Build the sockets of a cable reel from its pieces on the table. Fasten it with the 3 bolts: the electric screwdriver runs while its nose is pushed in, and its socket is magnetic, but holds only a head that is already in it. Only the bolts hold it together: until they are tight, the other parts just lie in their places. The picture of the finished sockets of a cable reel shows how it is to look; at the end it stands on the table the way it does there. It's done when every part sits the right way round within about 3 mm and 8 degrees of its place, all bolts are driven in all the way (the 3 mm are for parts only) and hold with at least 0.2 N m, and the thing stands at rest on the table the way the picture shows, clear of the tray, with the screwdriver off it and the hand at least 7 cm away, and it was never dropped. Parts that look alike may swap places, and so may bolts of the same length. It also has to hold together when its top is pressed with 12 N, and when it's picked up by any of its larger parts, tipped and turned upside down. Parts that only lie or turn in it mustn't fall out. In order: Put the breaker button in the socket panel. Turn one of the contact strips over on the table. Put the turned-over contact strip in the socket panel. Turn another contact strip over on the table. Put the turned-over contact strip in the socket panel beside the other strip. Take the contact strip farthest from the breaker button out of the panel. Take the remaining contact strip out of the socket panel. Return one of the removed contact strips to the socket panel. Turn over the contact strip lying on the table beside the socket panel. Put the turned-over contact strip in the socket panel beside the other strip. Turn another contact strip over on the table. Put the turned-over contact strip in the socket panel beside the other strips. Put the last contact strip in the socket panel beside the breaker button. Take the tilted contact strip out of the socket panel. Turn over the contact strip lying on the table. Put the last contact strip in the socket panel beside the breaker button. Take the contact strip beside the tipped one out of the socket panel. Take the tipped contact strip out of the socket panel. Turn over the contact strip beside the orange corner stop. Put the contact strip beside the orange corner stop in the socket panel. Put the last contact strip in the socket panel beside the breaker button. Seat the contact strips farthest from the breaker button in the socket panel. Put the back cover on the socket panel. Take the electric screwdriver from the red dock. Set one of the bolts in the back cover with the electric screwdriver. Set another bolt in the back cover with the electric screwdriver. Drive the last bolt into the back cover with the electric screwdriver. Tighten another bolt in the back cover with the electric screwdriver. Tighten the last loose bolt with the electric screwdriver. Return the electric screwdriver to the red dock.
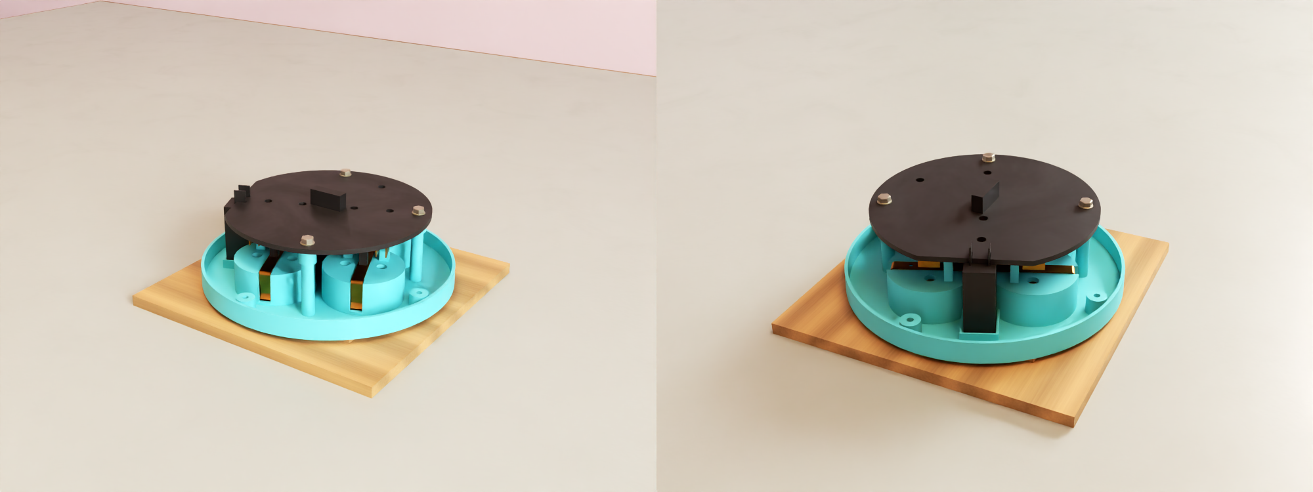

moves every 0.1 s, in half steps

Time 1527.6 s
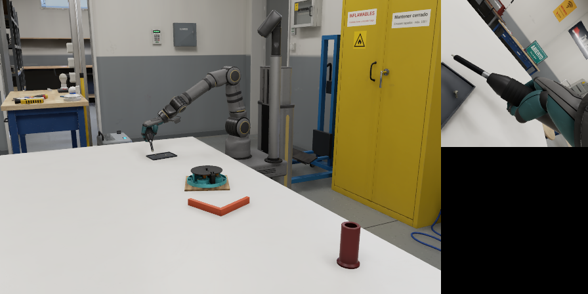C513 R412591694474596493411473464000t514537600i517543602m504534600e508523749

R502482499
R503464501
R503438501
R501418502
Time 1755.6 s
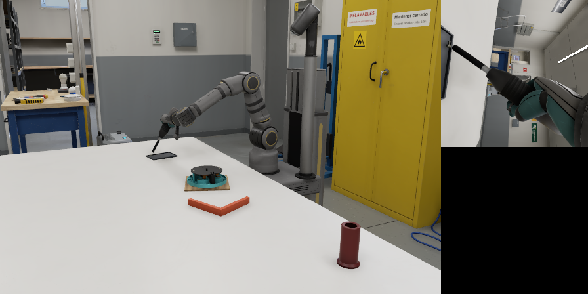C513 R441576693505558582416458535000t513538601i517543603m504531601e525526679

R565556506466528559500
R560560504465528557500
R554564500467528557500
R545566495470526553500
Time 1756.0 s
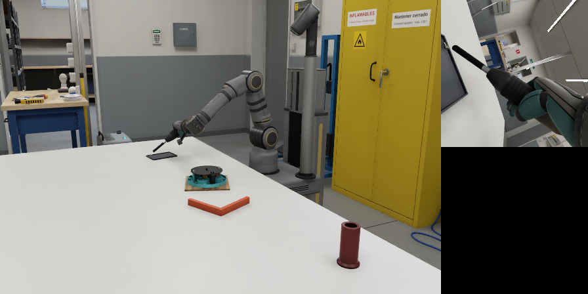C513 R451587693495572569441443556000t513538601i517543603m504531601e528525680

R534562493474522543500
R517550495483514526500
R506534498
R500518500
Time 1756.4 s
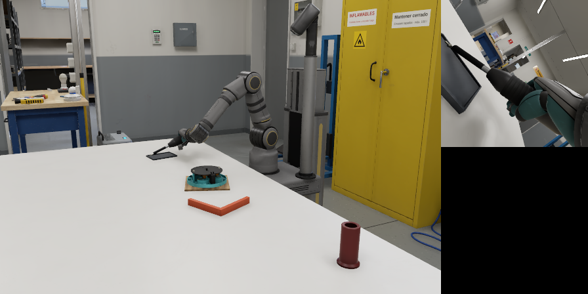C513 R454595692488577563454440566000t513538601i517543603m504531601e526526678

R500506500498502501500
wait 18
Rm500500501
hold
hold
Ri499474483
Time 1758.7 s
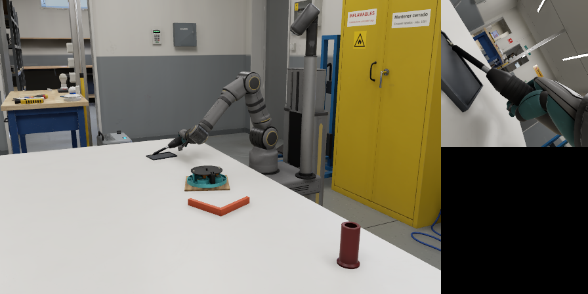C513 R454596692489577562455440566000t513538601i517542603m504531601e526526678

hold
hold
Ri499474482
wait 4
R499500503500498500500
R496502506
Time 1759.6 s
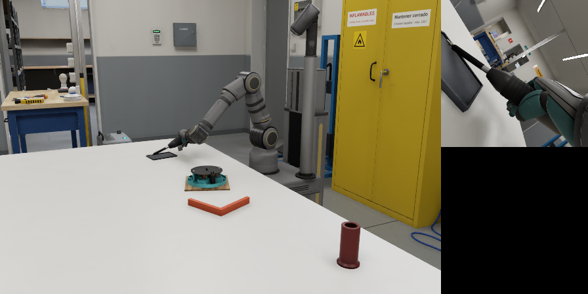C513 R454596692489577563455440566000t513538601i517542603m504531601e526526678

R493504505
R488504503499498498500
R486500497
R485498495
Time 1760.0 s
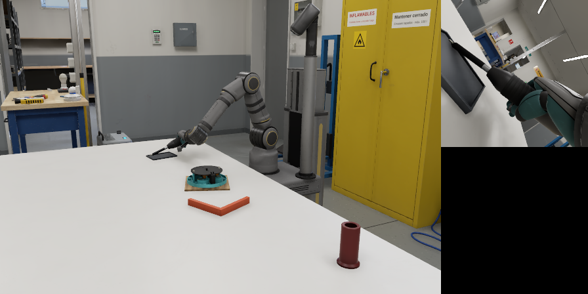C513 R452597693488577563454440565000t514538601i517542603m504531601e525526677

R488496492
R491498493
R493498494
hold
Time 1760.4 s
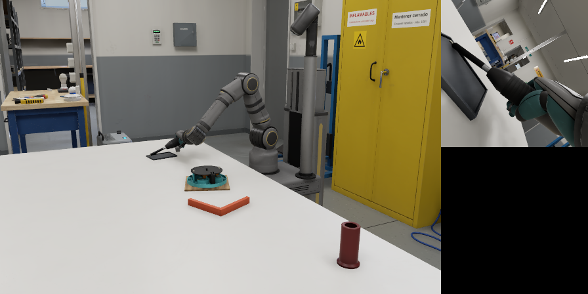C513 R451597691488577563454440565000t514538601i517542603m504531601e523527677

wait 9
R498498501
hold
R498498501497502499500
R499498498490504497500
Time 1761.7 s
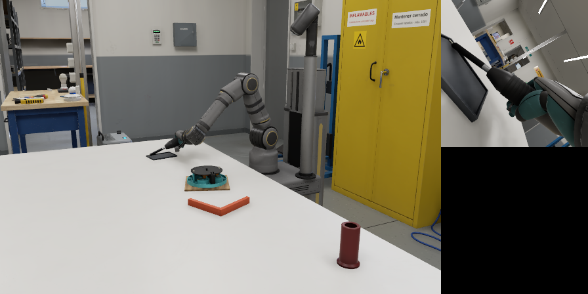C513 R450597691489577562454440566000t513538601i517542603m504531601e523527676

R501500497483508494500
R500500496476510495500
R502500495474512493500
R501500493474512493500
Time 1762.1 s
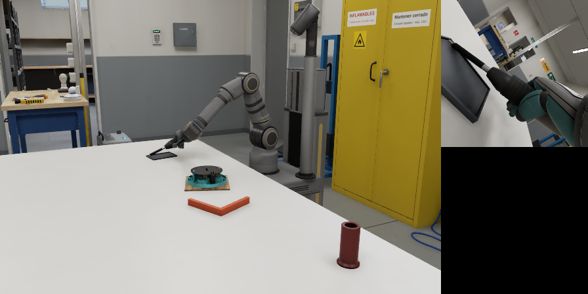C513 R451598690495585552456451575000t513538601i517542603m504531601e524527678

R501500493473512492500
R500500494473512492500
R500500494471512492500
R500498494474512493500
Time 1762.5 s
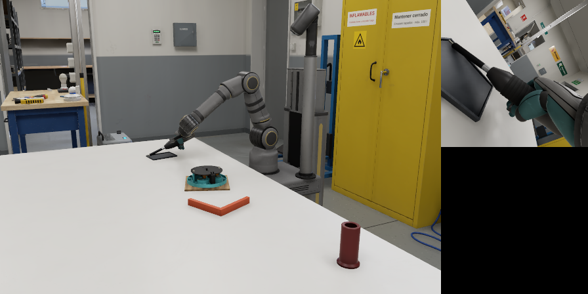C513 R451599689502592539460465585000t513538601i517542603m504531601e525526679

R502498495474512493500
R501498493474512493500
R501498493474512493500
R500498494474512493500
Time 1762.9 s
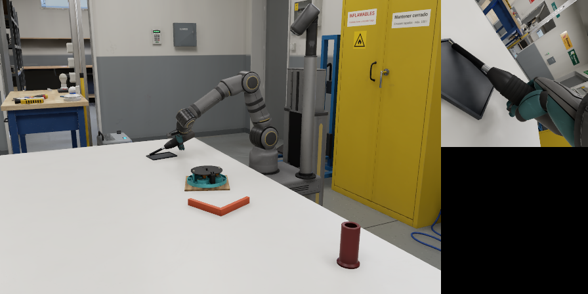C513 R452599687508597525465480591000t513538601i517542603m504531601e525526681

R500498494473512492500
R500496494473512492500i499474481
R500496494473512492500
R500496494474512493500
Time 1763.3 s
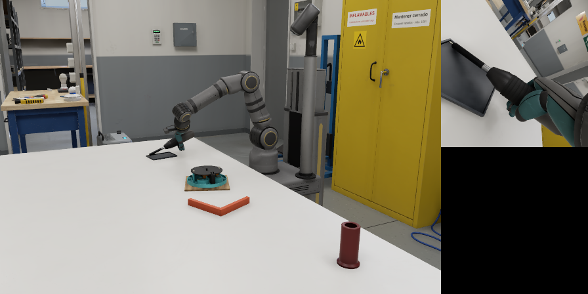C513 R452599685514599509471496595000t513538601i517542603m504531601e525526682

R500496494474512493500
R500496494474512493500
R500496494474512493500
R500496496474512493500
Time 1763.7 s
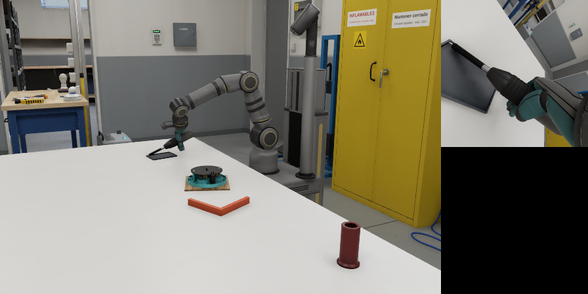C513 R453599684518598493477511597000t513538601i517542603m504531601e524526683

R500496494474512493500
R500496494474512493500
R500496494474512493500
R498494494474512493500
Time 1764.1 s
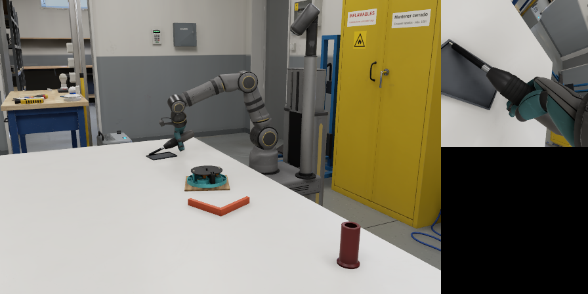C513 R453599682520595477485527595000t513538601i517542603m504531601e523526684

R498494494475512493500
R498496496483508494500
hold
hold
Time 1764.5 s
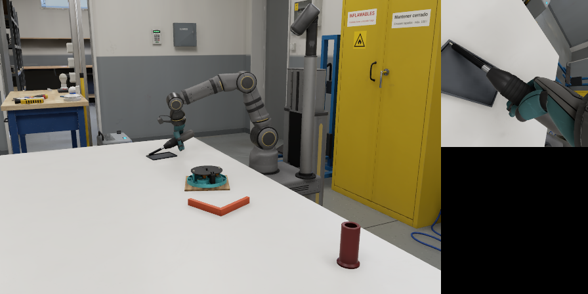C513 R453598681522592467490536593000t513538601i517542603m504531601e522526685

hold
hold
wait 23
R498496501
R500488500
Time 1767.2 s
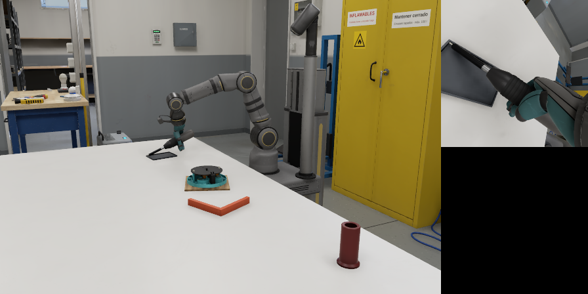C513 R453598681522592467490536593000t513538601i517542603m504531601e522526685

R501478502
R503470501
R503466501
R501468502
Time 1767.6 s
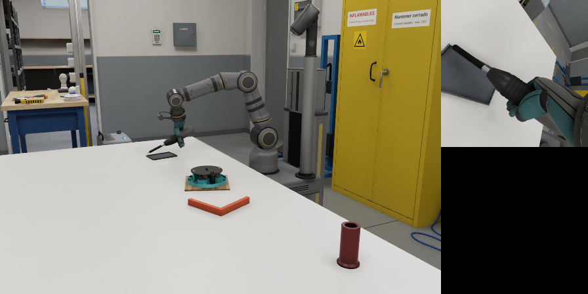C513 R453594681522592467490536593000t513538601i517542603m504531601e523525685

R501472502
hold
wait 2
R498496501501500502500
hold
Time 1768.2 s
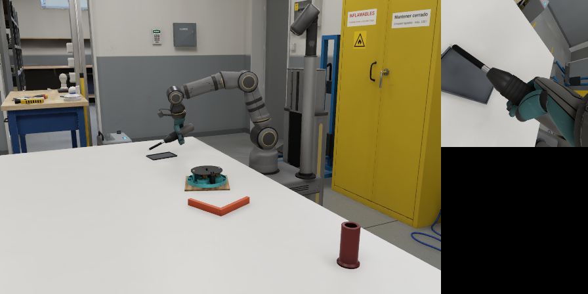C513 R453592681522592467490536593000t513538601i517542603m504531601e524525686

hold
hold
hold
hold
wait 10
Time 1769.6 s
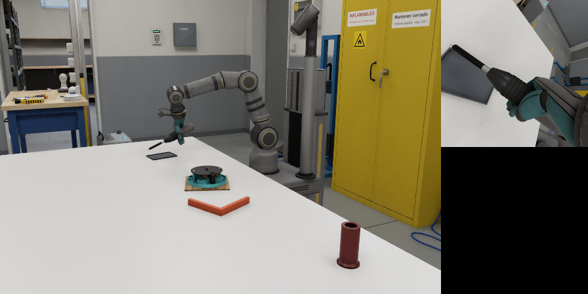C513 R453591681522592467490536593000t513538601i517542603m504531601e524525686

hold
hold
hold
hold
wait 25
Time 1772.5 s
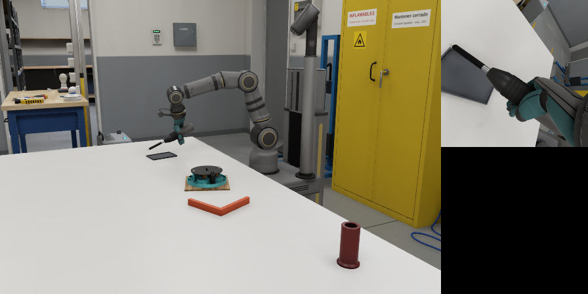C513 R453591681522592467490536593000t513538601i517542603m504531601e524525686

hold
hold
hold
hold
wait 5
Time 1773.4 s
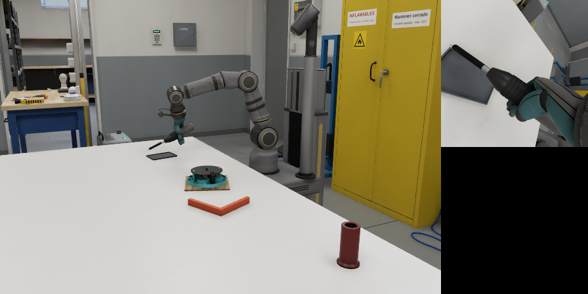C513 R453591681522592467490536593000t513538601i517542603m504531601e524525686

hold
hold
hold
hold
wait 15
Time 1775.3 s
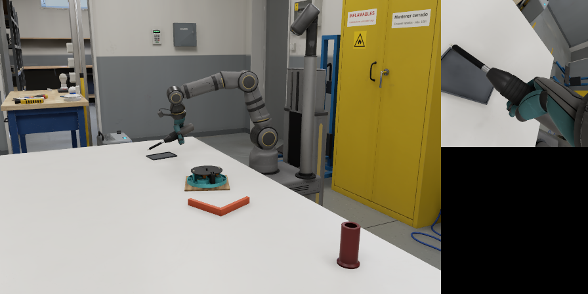C513 R453591681522592467490536593000t513538601i517542603m504531601e524525686

hold
hold
hold
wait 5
R501492502
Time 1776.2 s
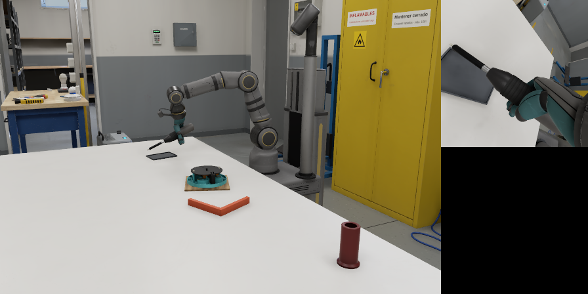C513 R453591681522592467490536593000t513538601i517542603m504531601e524525686

R501478502500500504500
R501456502497500510500
R501430502496500517500
R503410497498498522500
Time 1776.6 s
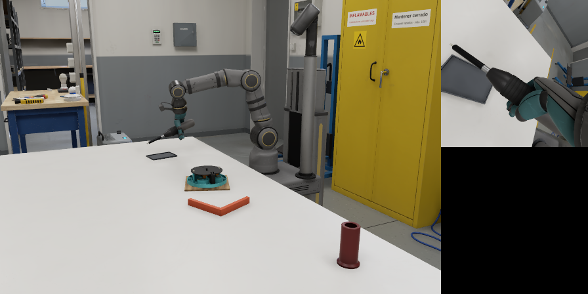C513 R453584681516592466488537592000t513538601i517542603m504531601e527524687

R508398484503488524500
R514400464510474524500
R519418447519458520500
R521440435528448515500
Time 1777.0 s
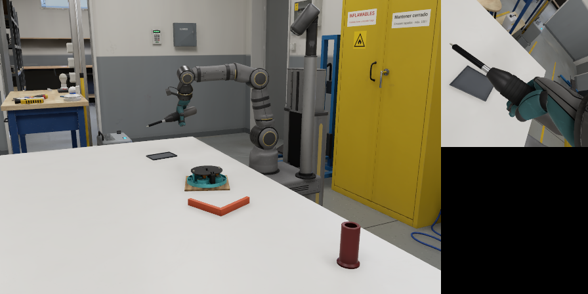C513 R455569675509596473469528591000t513538601i517542603m504531601e535522688

R521460429534444510500
R519470425537442506500
R518476422536442505500
R520476421536440505500
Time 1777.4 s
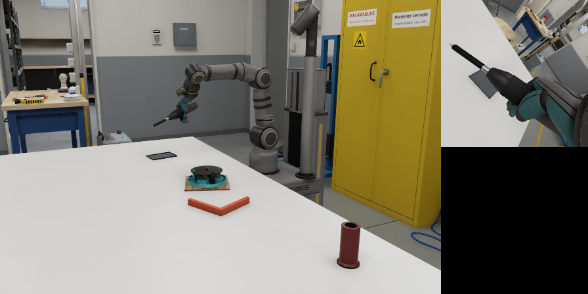C513 R459564664510599497439508579000t513538601i517542603m504531601e538522687

R520478421536440505500m500501500
R522478422536442505500
R522478422536442505500
R524478421536442505500
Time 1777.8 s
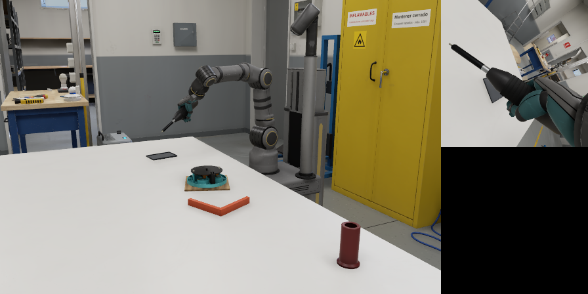C513 R462561651504598521416492554000t513538601i517542603m504531600e539522685

R523478419536442505500
R522480422536442505500
R522482422536442505500
R525482423536442505500m500501502
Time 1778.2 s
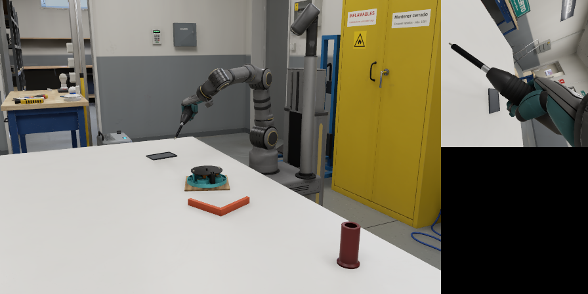C513 R465557638491591541404481520000t513538601i517542603m504531600e538523683

R526482420535442505500
R526482420535440505500
R524482421534440504500t507529482
R526482425536442503500
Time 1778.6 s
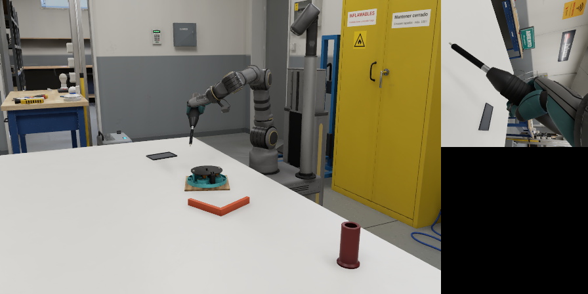C513 R469554625472580553404478482000t513538601i517542603m504531601e538523680

R524484426536442505500
R522486426536442505500
R521486429536440505500
R522482431534440504500
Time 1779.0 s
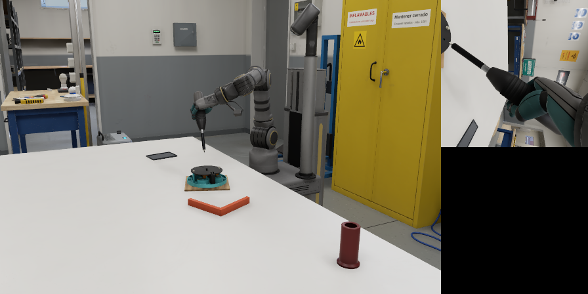C513 R472552613451567556417484447000t513538601i517542603m504531601e538523678

R522480433534442504500
R522480433534442504500
R522480433536442503500
R524480432536440503500
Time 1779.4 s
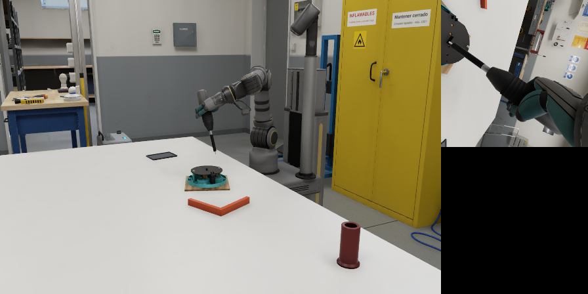C513 R476548601432554549440496420000t513538601i517542603m504531601e539523677

R524482432536440505500
R524490436534442504500
R520508449529448503500
R515526464524456501500
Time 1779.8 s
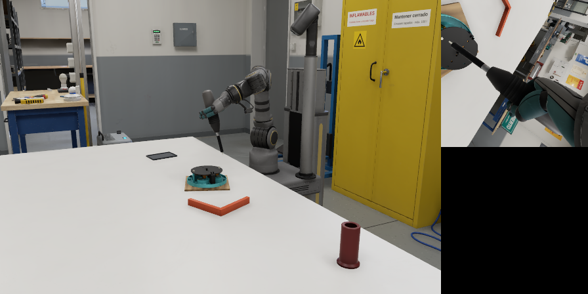C513 R480548590417544534468513406000t513538601i517542603m504531601e538524676

R508532482516470502500
R501530493509482501500
hold
hold
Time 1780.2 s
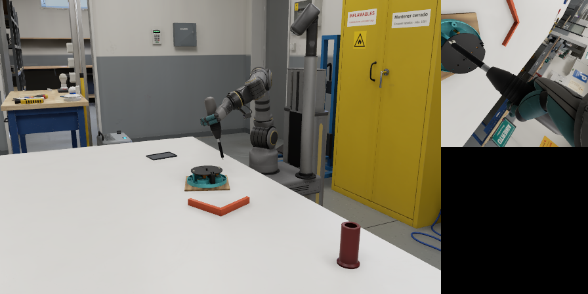C513 R480552588413541528478518404000t513538601i517542603m504531601e539523678

hold
R499498503498500496500m500502502
hold
hold
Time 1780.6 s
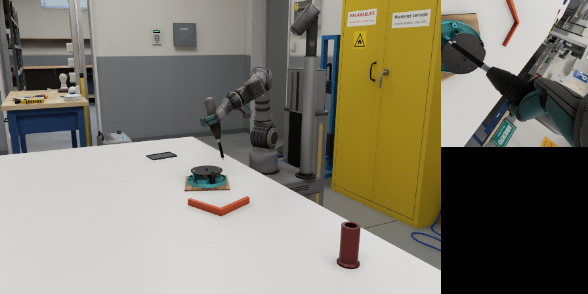C513 R480553588413541527478518404000t513538601i517542603m504531601e539523678

hold
hold
hold
hold
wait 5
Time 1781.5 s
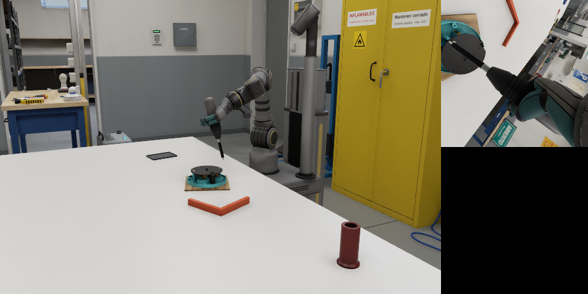C513 R480553588413542527478518404000t513538601i517542603m504531601e539523678

hold
hold
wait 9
Rt508529482
hold
